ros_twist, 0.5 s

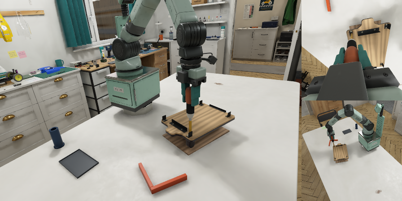R 459 -210 237, 0 0 -100, -94 34 0, 34. Camera 717 -763 517, -57 71 -41, 80 59 -8

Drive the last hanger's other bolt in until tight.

twist: {linear: {x: 0.000, y: 0.000, z: 0.000}, angular: {x: 0.00, y: 0.00, z: 0.00}}
gripper: {position: 0.024}
